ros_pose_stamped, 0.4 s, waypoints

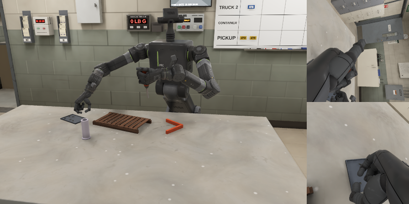R 612 -336 48, 8 19 -98, 68 -73 -8, 6, tips 18 32 107, 18 62 108, 7 44 74, -10 40 66, -22 39 60. L 631 48 358, 4 -96 28, -91 8 41, 0, tips 68 -94 80, 22 -41 72, 5 -35 65, -11 -33 63, -28 -43 72. Base. Camera 1807 708 618, -86 -41 -31, -43 90 -1
right_pose: {position: {x: 0.6116, y: -0.3364, z: 0.0481}, orientation: {x: -0.928, y: -0.360, z: -0.070, w: 0.073}}
right_gripper: {position: 0.0059}
right_thumb: {thumb_x: 0.0176, thumb_y: 0.0320, thumb_z: 0.1069}
right_index: {index_x: 0.0179, index_y: 0.0619, index_z: 0.1083}
right_middle: {middle_x: 0.0066, middle_y: 0.0438, middle_z: 0.0740}
right_ring: {ring_x: -0.0096, ring_y: 0.0401, ring_z: 0.0658}
right_little: {little_x: -0.0217, little_y: 0.0395, little_z: 0.0599}
left_pose: {position: {x: 0.6312, y: 0.0484, z: 0.3581}, orientation: {x: 0.513, y: -0.309, z: 0.443, w: 0.666}}
left_gripper: {position: 0.0000}
left_thumb: {thumb_x: 0.0681, thumb_y: -0.0939, thumb_z: 0.0797}
left_index: {index_x: 0.0217, index_y: -0.0408, index_z: 0.0723}
left_middle: {middle_x: 0.0052, middle_y: -0.0345, middle_z: 0.0647}
left_ring: {ring_x: -0.0111, ring_y: -0.0326, ring_z: 0.0629}
left_little: {little_x: -0.0284, little_y: -0.0425, little_z: 0.0723}
base: {forward: 0.0000, left: 0.0000, turn_left: 0.000}

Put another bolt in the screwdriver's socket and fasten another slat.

right_pose: {position: {x: 0.6260, y: -0.3666, z: 0.0461}, orientation: {x: -0.974, y: -0.223, z: -0.033, w: 0.034}}
right_thumb: {thumb_x: 0.0176, thumb_y: 0.0319, thumb_z: 0.1069}
right_index: {index_x: 0.0174, index_y: 0.0619, index_z: 0.1081}
right_middle: {middle_x: 0.0065, middle_y: 0.0431, middle_z: 0.0742}
right_ring: {ring_x: -0.0097, ring_y: 0.0403, ring_z: 0.0657}
right_little: {little_x: -0.0215, little_y: 0.0395, little_z: 0.0600}
left_pose: {position: {x: 0.6682, y: 0.1006, z: 0.3767}, orientation: {x: 0.543, y: -0.249, z: 0.439, w: 0.671}}
left_thumb: {thumb_x: 0.0648, thumb_y: -0.0953, thumb_z: 0.0801}
left_index: {index_x: 0.0227, index_y: -0.0425, index_z: 0.0681}
left_middle: {middle_x: 0.0056, middle_y: -0.0374, middle_z: 0.0602}
left_ring: {ring_x: -0.0112, ring_y: -0.0343, ring_z: 0.0592}
left_little: {little_x: -0.0285, little_y: -0.0425, little_z: 0.0707}
base: {forward: 0.0000, left: -0.0001, turn_left: 0.000}
